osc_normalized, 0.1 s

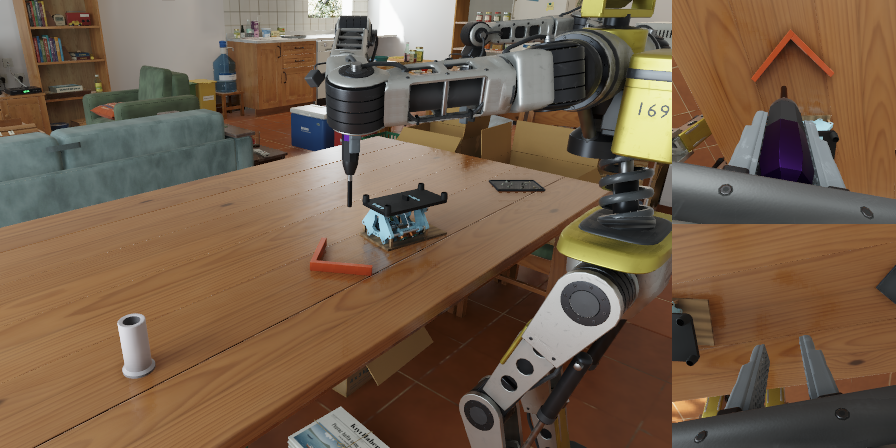R 430 -223 250, -1 0 -100, 4 -100 0, 30. L 412 260 265, 0 0 -100, 88 -48 0, 32. Base. Camera -270 1029 520, 63 -67 -38, -73 -69 1

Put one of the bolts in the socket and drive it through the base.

[-0.013, -0.024, -0.005, 0.010, -0.009, -0.024, 0.45, 0.017, -0.026, 0.003, -0.003, -0.015, -0.027, 0.60, -0.004, 0.000, -0.001]
